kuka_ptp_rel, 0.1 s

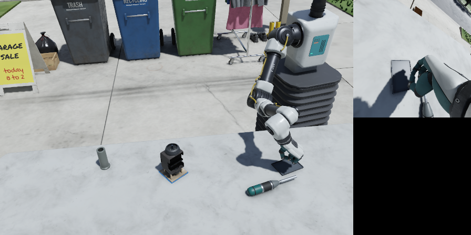R joints 33 31 86 58 -105 -56, 496 -356 810, -12 -11 -99, 42 90 -15, 0, tips 18 41 105, 19 54 106, 7 45 63, -10 43 56, -22 41 51. Torso joints 288. Base. Camera 1325 -998 1750, -80 16 -58, 24 97 -6

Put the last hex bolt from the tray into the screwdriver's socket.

PTP_REL {A1 0.70, A2 -0.81, A3 -0.39, A4 -2.91, A5 0.22, A6 3.29}
